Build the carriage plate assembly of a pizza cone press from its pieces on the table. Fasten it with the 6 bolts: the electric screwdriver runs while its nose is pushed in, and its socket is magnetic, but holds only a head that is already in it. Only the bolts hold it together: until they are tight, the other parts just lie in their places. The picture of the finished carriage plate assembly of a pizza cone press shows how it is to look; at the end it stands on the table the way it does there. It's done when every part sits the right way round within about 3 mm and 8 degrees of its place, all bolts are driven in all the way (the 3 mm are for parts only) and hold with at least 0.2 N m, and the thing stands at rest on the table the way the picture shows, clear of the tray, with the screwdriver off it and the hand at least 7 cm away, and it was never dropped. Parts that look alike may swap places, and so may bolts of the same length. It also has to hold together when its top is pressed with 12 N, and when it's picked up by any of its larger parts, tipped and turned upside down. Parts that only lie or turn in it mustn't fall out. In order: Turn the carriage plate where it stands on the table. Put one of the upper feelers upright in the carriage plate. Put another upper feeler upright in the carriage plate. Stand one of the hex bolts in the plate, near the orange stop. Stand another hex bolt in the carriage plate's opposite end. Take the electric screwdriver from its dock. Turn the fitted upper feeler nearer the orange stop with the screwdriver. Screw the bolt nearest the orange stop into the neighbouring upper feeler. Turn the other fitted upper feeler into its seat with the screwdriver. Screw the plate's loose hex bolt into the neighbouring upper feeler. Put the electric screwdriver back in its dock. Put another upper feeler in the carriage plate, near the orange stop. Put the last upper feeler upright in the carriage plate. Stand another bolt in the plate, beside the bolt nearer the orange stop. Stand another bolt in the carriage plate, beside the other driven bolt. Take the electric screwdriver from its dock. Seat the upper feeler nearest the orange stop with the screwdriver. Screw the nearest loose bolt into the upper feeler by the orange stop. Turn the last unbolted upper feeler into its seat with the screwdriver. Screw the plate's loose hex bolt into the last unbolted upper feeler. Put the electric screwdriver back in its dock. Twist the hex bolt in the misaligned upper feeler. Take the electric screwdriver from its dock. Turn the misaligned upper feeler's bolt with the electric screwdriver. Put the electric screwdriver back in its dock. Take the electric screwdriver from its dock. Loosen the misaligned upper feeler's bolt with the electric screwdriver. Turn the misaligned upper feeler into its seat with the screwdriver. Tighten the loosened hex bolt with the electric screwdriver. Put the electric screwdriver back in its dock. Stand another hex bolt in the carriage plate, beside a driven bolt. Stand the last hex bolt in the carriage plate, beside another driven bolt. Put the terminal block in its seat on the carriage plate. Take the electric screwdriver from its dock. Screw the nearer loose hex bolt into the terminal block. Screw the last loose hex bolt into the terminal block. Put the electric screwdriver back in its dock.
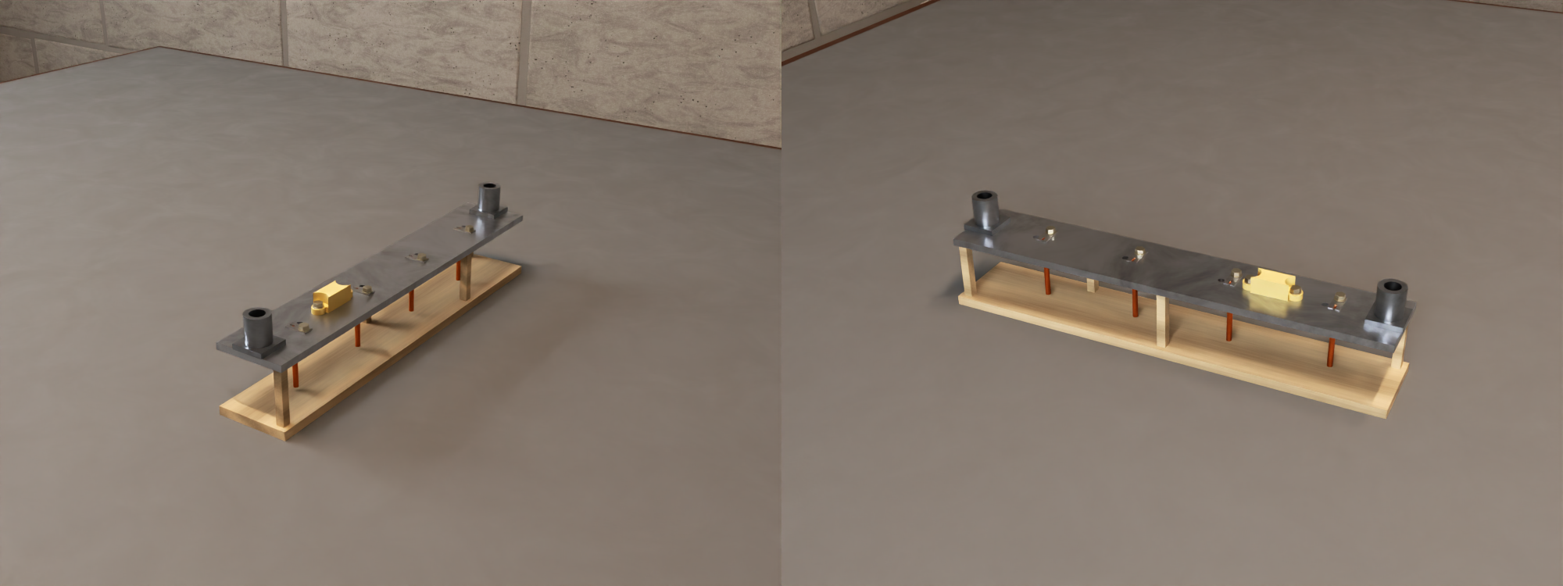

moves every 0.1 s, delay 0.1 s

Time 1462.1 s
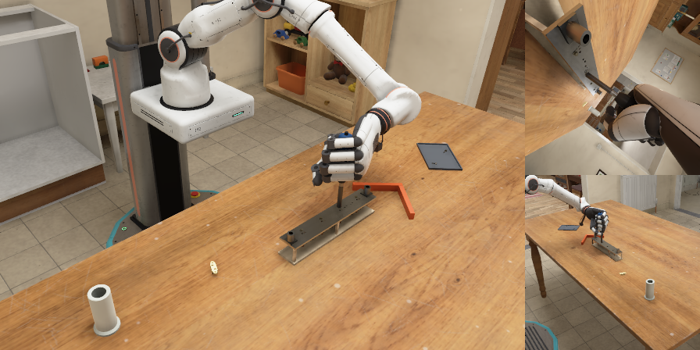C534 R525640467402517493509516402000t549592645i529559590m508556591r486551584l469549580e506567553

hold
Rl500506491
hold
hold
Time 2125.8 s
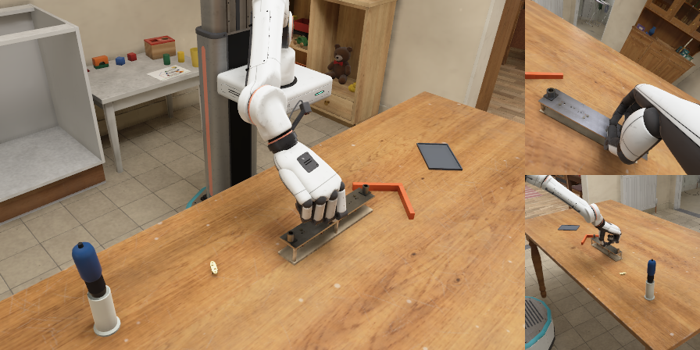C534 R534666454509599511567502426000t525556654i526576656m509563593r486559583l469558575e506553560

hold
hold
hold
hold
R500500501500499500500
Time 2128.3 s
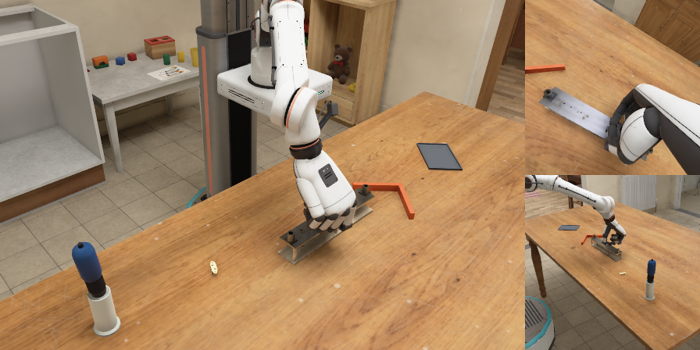C534 R535668453488594533564533430000t525557654i526577657m509563593r486559583l469558575e512565552

R499499502
R499499502
R499499502
R499499502
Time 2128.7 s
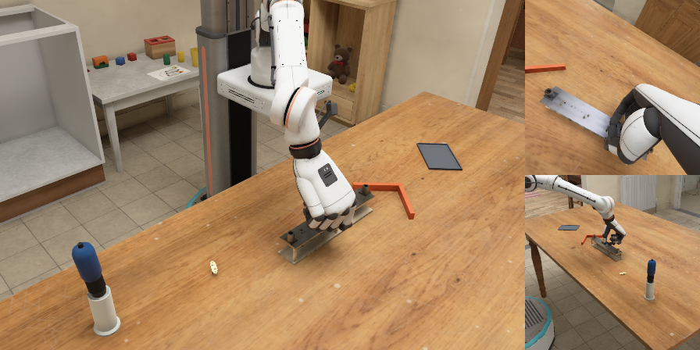C534 R535668454488594533564533430000t525557654i526577657m509563593r486559583l469558575e512564552

hold
R499500501
hold
hold
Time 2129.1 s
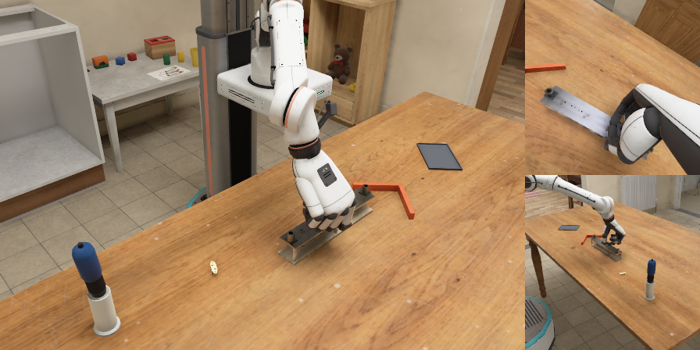C534 R534668454488594533564533430000t525557654i526577657m509563593r486559583l469558575e512564553

R500500502
hold
hold
Rt500503498
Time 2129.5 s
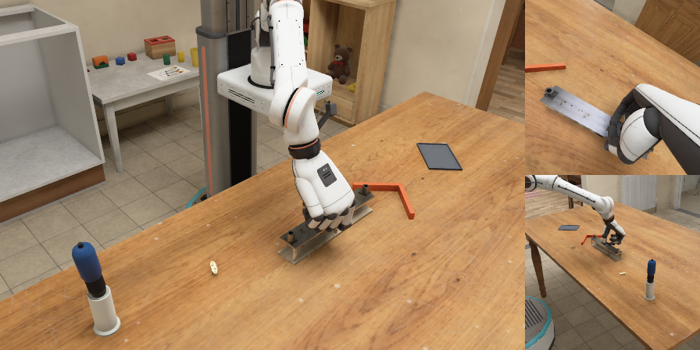C534 R534668454488594533564533430000t525557654i526577657m509563593r486559583l469558575e512564553

hold
hold
hold
hold
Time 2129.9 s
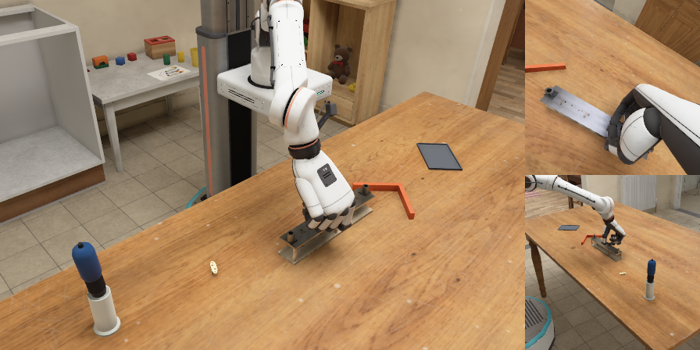C534 R534668454488594533564533430000t525557654i526576656m509563593r486559583l469558575e512564553

hold
R500499501
hold
Rt500502499
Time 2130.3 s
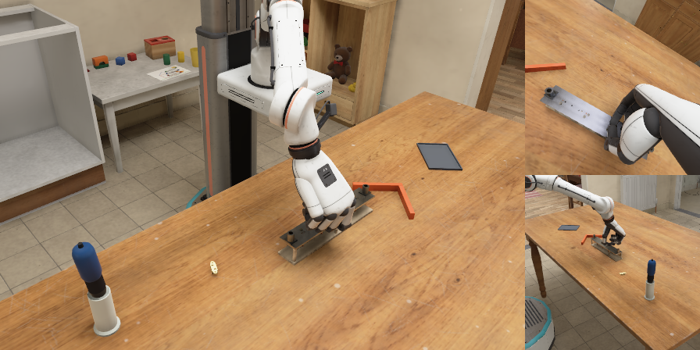C534 R534668454488594533564533430000t525557654i526576656m509563593r486559583l469558575e512564553

Rt500501500i500499500
Rt500499500i500501500
Rt500498500i500502500
R500499501t500497500i500503500
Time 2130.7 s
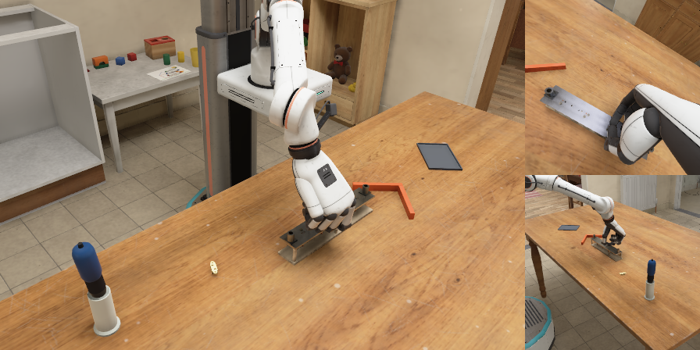C534 R534668454488594533564533430000t524556654i526577656m509563593r486559583l469558575e512564553

Rt500497500i499504500m500500501r500500501l500500501
Rm500501505r500500504l501498504
Rr500500504l501497504
Rt500499500i500502500m500500503r500499503l501498503
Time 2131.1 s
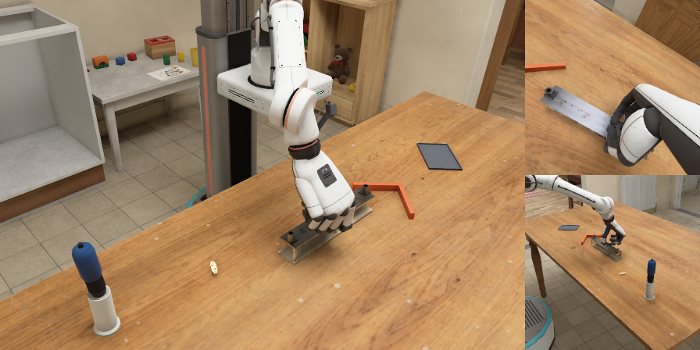C534 R534668454488594533564533430000t524553654i526581656m509563596r486559585l469557578e512564552

Rm500500502r500499502l500500502
Rm500499502r500499502
hold
Rm500499502
Ri499500501
hold
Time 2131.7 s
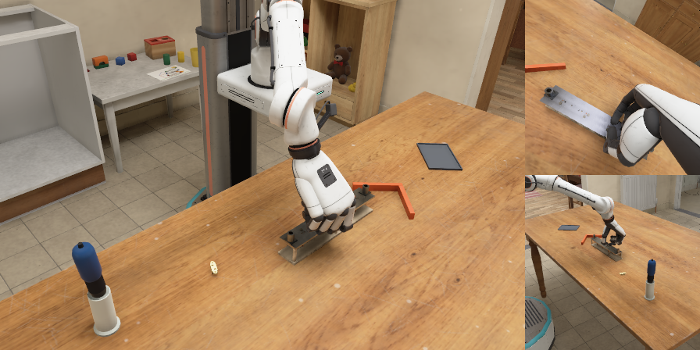C534 R534668454488594533564533430000t524552654i526582656m509562599r486558589l469556580e512564553

hold
R500497501
R499493502
R496490499m500500501r500500501l501500501
